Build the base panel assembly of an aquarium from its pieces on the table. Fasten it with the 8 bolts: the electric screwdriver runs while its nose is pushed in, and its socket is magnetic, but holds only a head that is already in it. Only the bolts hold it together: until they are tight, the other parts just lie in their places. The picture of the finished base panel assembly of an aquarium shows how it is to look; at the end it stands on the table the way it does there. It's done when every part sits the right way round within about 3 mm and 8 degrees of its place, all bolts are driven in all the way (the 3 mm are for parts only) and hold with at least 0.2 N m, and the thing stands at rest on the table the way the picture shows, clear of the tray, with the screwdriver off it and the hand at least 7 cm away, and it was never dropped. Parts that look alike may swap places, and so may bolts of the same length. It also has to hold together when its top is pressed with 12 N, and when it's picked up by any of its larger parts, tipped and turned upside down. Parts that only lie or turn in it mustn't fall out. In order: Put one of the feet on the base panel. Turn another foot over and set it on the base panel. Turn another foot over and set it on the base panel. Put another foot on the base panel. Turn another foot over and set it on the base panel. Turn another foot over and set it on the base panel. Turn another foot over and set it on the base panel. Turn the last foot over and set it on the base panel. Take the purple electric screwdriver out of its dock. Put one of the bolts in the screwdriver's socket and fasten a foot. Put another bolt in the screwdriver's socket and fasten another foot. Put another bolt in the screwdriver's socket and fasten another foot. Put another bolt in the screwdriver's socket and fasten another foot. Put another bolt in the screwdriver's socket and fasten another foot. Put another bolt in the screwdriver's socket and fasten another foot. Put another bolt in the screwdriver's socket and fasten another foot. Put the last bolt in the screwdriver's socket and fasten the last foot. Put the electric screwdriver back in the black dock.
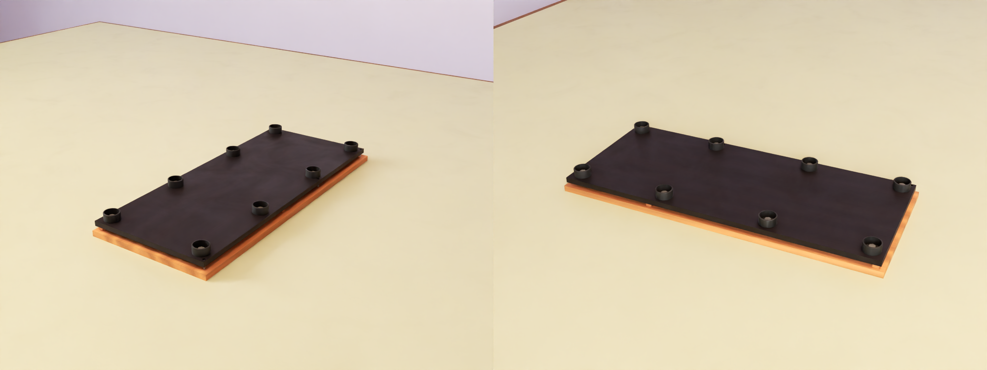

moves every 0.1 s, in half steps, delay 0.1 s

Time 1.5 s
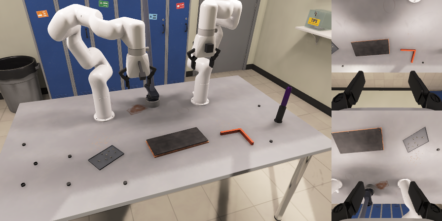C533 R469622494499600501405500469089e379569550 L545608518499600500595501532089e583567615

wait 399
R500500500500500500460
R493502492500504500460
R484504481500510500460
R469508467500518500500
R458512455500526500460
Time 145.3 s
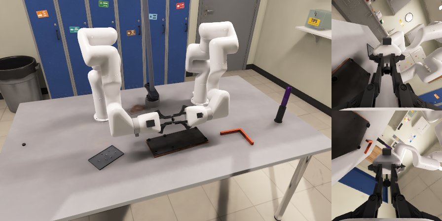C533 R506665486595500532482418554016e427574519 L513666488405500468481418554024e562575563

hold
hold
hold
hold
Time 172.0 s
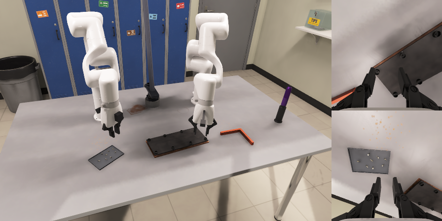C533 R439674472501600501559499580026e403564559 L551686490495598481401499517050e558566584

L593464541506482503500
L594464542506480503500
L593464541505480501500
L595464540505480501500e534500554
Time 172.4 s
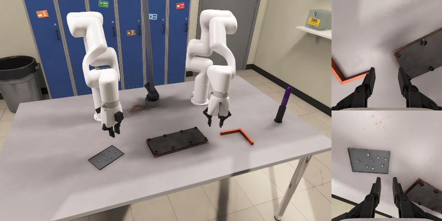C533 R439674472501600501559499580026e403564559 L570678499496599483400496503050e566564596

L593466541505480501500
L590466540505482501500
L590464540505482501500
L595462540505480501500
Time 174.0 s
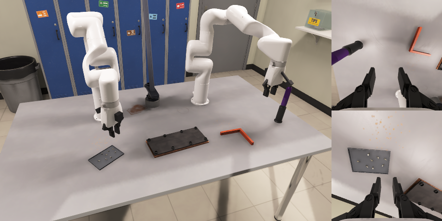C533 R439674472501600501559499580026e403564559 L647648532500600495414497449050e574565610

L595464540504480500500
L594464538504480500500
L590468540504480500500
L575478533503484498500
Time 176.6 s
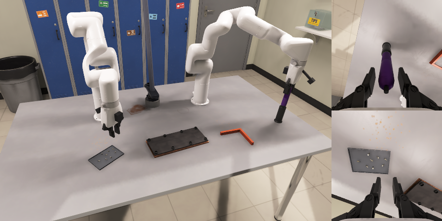C533 R439674472501600501559499580026e403564559 L679653546501600500427500431050e578570577

L499524498
L499514498
hold
hold
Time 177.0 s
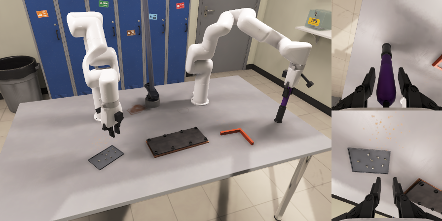C533 R439674472501600501559499580026e403564559 L679657546501600500427501431050e579571576

L500500500500498500460
L500500500500500500460
L500500500500500500460
L502500499500500500460
L500500500500500500464
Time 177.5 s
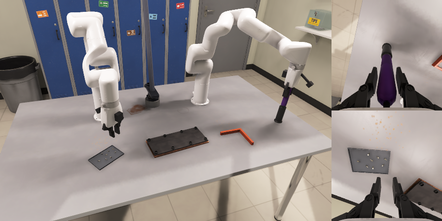C533 R439674472501600501559499580026e403564559 L679657546501600500428501431036e579571576

hold
L500500500
hold
hold
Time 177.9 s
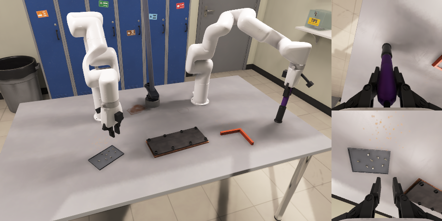C533 R439674472501600501559499580026e403564559 L679657546501600500428500431030e579571576

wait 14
R499502498500498500484
R498504497500494500500
R494508494502488499500
R491510489504478495500
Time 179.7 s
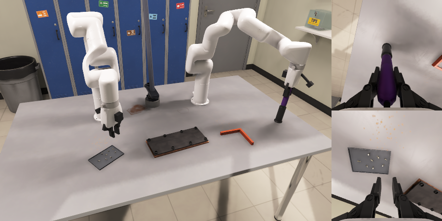C533 R439675472501600501558499581020e403564558 L679657546501600500428500431030e579571576

R486514485504470491500
R484518481503466489500
R483518480503464489500
R483518480503462489500
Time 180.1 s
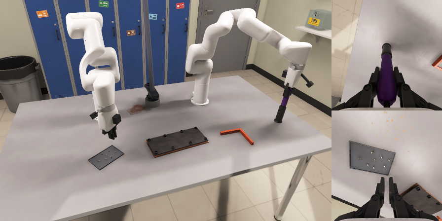C533 R436678469506600504541494591009e404564554 L679657546501600500428500431030e579571576

R483518480503462489500
R482520481503462489500
R483518480502462487500
R482518481499464487500
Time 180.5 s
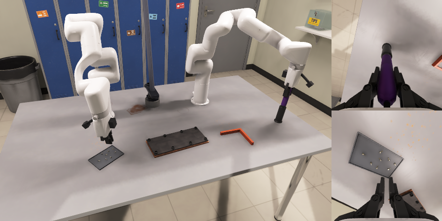C533 R433682465512599508514490599009e405564546 L679657546501600500428500431030e579571576

R483518480499462487500
R483518480499462487500
R483518480499462487500
R482518481498464485500
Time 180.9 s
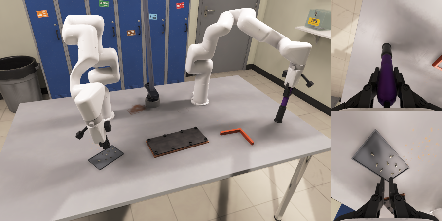C533 R429685460519597512486490599009e408565539 L679657546501600500428500431030e579571576

R483518480498464485500
R481522479496466486500
R485526483496468486500
R488530488497476488500
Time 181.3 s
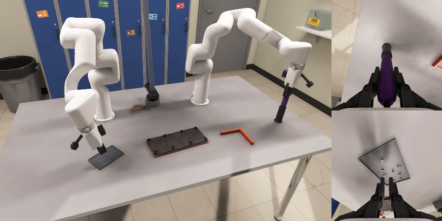C533 R426689456525595516460495592009e410567530 L679657546501600500428500431030e579571576

R492530491498482492500
R495528496
R498520497
R501512502
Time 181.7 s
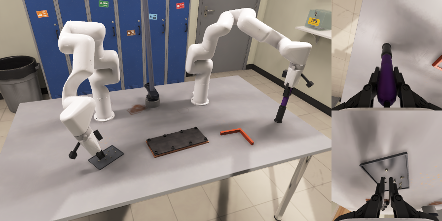C533 R424695454529594519448499585009e412569523 L679657546501600500428500431030e579571576

hold
hold
hold
hold
hold
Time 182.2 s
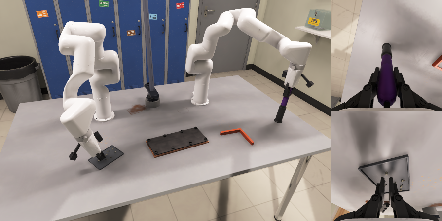C533 R424697454529594518448499585009e412570522 L679657546501600500428500431030e579571576

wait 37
R500502500
R500506500
R500510500
R502510499
R501508497
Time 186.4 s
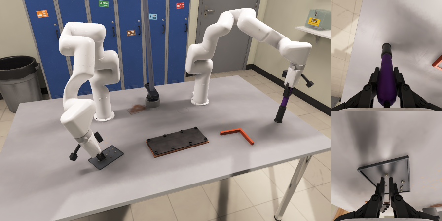C533 R424698454529594518448499585009e412570522 L679657546501600500428500431030e579571576

R500506500
hold
R501502502
R501502502500498500495
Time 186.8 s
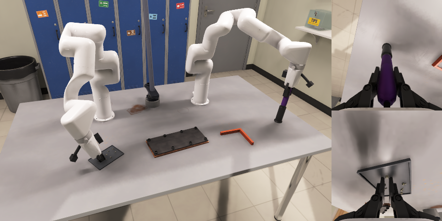C533 R424699454529594518448499586009e413570521 L679657546501600500428500431030e579571576

R501502502500498500495
R500502500500500500495
hold
R500502500500500500494
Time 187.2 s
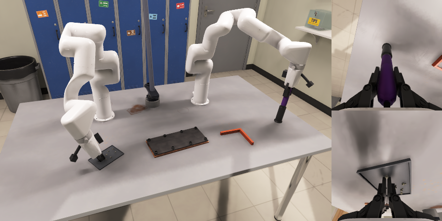C533 R424699454529594518448499585002e413570521 L679657546501600500428500431030e579571576

R500496500
hold
R500502500
hold
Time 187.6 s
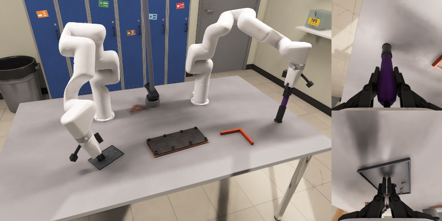C533 R424699454528594518448499585002e412570521 L679657546501600500428500431030e579571576

hold
hold
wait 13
R500498500 L500498500
R500492500 L500490500
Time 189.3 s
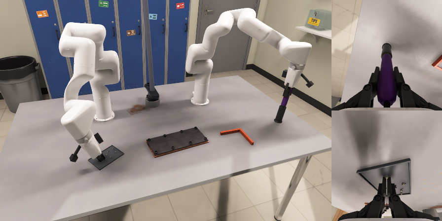C533 R424699454528594518448499585002e413570521 L679657546501600500428500431030e579571576

R503482501502504499500 L500476500
R507474500504508500500 L501456502
R513476502507514500500 L503436501
R518480503510522501500 L500420500
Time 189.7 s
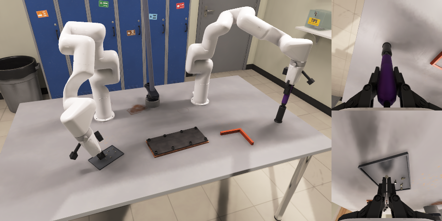C533 R425696454529594519451498587002e412569523 L679651546501600500428501431030e578570578

R522488506513530502500 L500410500
R527494507516534500500 L497408499
R528496509516534500500 L490416494
R528496509517534502500 L472430488500498500500
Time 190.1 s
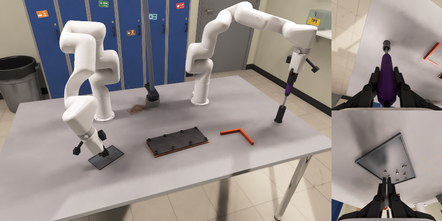C533 R430693455533592521471488595002e412569524 L678634546501600500428501431030e578568582

R531496510518534503500 L448450482
R530496508518536503500 L423474475501496502500
R528496509518536503500 L406492469501496502500
R526496508517534502500 L396502465
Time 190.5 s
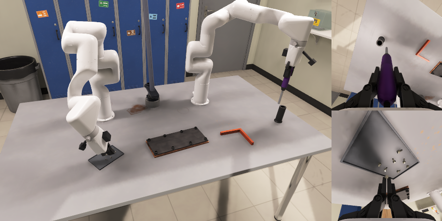C533 R436692457537590524496476597002e413569524 L666625542501600500430501429030e574565593

R528496509519532501500 L393502463500496500500e502504598
R530496508520534502500 L390502462
R529496506519534505500 L394502465500496500500
R528496509521534504500 L394502465500496500500
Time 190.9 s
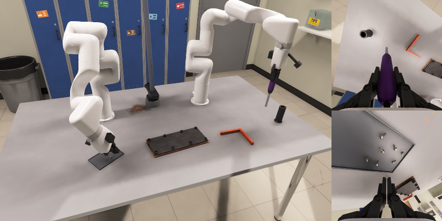C533 R442692459542587527520462590002e414569524 L644626535501600500431501427030e574565613

R527496507521532504500 L397504467501496502500
R527496507521532504500 L394502465499496503500
R528496509521532504500e513502499 L391504464500496500500
R526496508521532504500 L394504465500496500500
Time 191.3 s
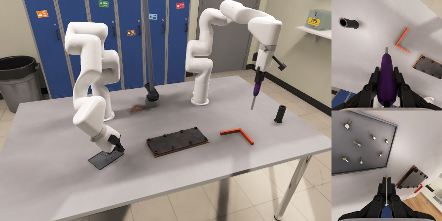C533 R447691461546584530541451576002e415570523 L622627527501600500434500425030e573567621

R527496507522532506500 L394506465501496502500e501502506
R527498507522532506500 L393504463501496502500
R528498509522530506500 L392504461500496500500
R527498510522530506500 L395504464500496500500
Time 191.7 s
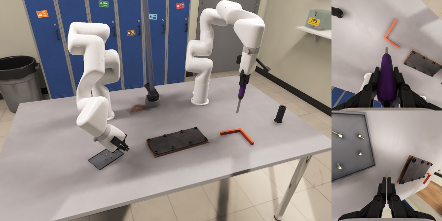C533 R453690462549581532559442556002e417570523 L599628520501600500436501423030e572567623

R528496509525530506500 L397502463500496500500
R529496511525530506500 L397502463500496500500
R527496507525530506500 L394502465500496500500
R530496508525530506500 L392502466498496501500
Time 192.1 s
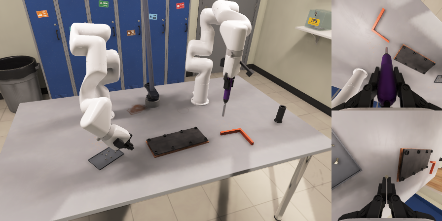C533 R459689464553578534572437531002e419571522 L578629512501600500439501421030e570566619

R528496509525530506500 L396502465498496501500
R530494508523528507500 L396504465500496500500
R528496509526528508500 L391506464500496500500
R528496509526528508500 L394504465500496500500
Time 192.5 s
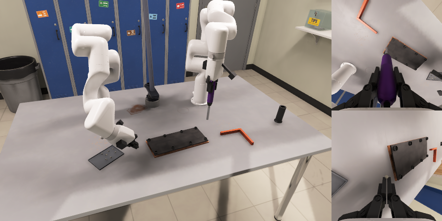C533 R465689466556574536579438504002e420571522 L555630505501600500441501419030e568564612

R527496507526528508500 L394502465500496500500
R529496506526528508500 L391504464500496500500
R527496507527528507500 L395504464498496501500
R528496509527528507500 L397504463498496501500
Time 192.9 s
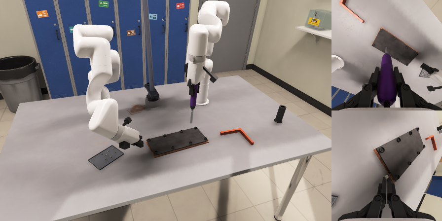C533 R471688467559571538580445477002e422572521 L533632498501600501444501417030e563564601

R528496509527526510500 L394502462500496500500
R530496508527526510500 L391506464500496500500
R527496507527526510500 L401504465500496500500
R527496507528526509500 L409502467498496501500
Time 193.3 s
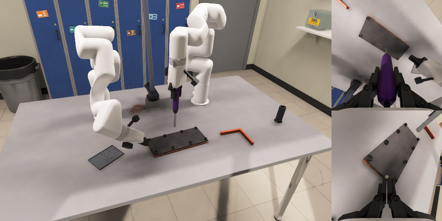C533 R477687469563567540576458451002e423573520 L511633490501600500446501416030e556565588

R528496509528524509500 L423502475500496500500
R528496509528524509500 L443500482
R528496509529524511500 L468500489
R527496507529524511500
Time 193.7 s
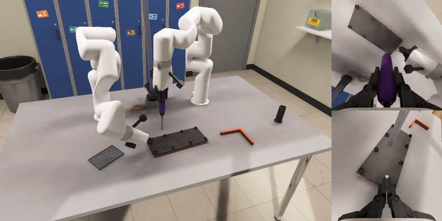C533 R482686471566563542568475431002e425573519 L496633486501600501448501415030e550569577

R528494509528522509500
R530496512526520508500
R534496515520516507500 L502498499
R535494517513510506500
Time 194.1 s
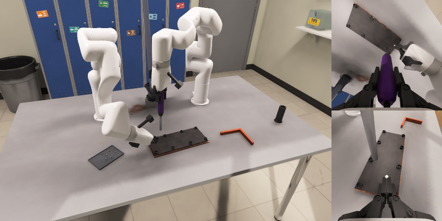C533 R489685473568558544557495418002e427574518 L495634486501600501448501415030e549570577

R531494517506506503500
R523494516
R513498511
hold
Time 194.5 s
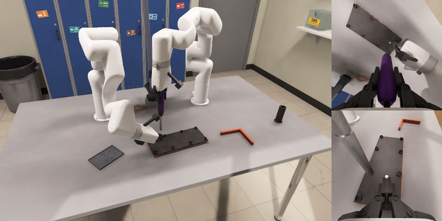C533 R494684476569558544554499416002e428574520 L495634485501600501448501415030e549570576

hold
hold
hold
R500500500
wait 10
R498500504501502502500
R494500510500508500500
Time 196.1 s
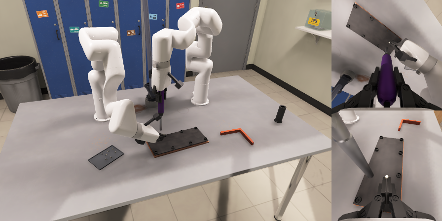C533 R495684477569558544554499416002e428574520 L495634485501600501448501415030e549570576

R489498520500514500500
R482498529500516500500
R482498529500514500500
R485498522
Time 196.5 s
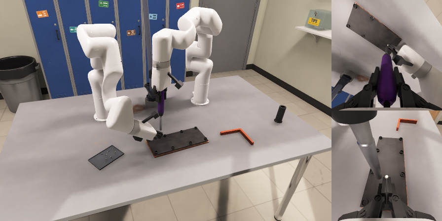C533 R492684481572558538546500411002e425571524 L495634485501600501448501415030e549570576

R492496514
R497494506
hold
hold
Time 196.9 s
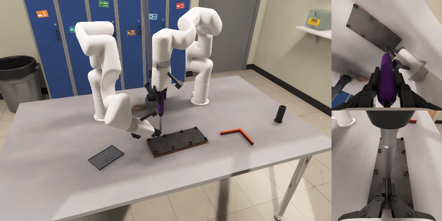C533 R491683484573558536544500410002e422569528 L495634485501600501448501415030e549570576

R499498498
hold
R499496498
R500494500
R500494500
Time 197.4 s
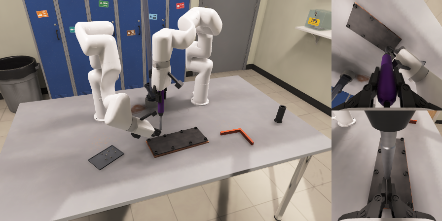C533 R491683483573558536545500410002e422569528 L495633485501600500448501415030e549570576

hold
hold
R502496499
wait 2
R500500500
R499502498
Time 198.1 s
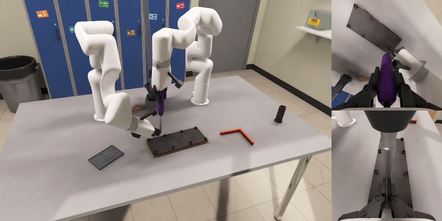C533 R491682483573558536545500410002e422569528 L496633485501600501448501415030e549570576

R499506498
R499506498
hold
hold
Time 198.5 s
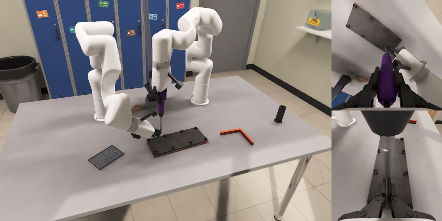C533 R491683483573558536545500411002e422569528 L496634485501600500448501415030e549570577

hold
hold
hold
hold
hold
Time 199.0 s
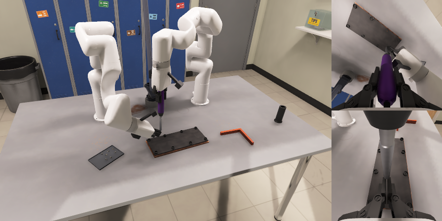C533 R491683483573558536545500410002e422569527 L495633485501600500448501415030e549570577

hold
hold
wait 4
R500498500
hold
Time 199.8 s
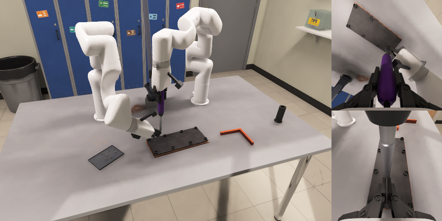C533 R491683483573558536545500410002e422569527 L495634485501600501448501415030e549570576

R500496500
hold
R500496500
R500496500
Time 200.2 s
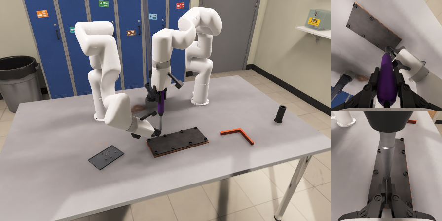C533 R491683483573558536545500410002e422569528 L495634485501600500448501415030e549570576

hold
R500496500
hold
hold
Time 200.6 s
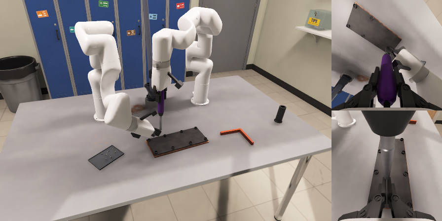C533 R491682483573558536545500410002e422569528 L495633485501600501448501415030e549570576

hold
R500498500
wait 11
R500500500500500500514
R500500500500500500504
hold
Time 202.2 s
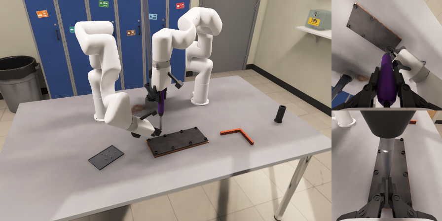C533 R491682483573558536545500410010e421569528 L496634485501600501448501415030e549570576

hold
hold
hold
hold
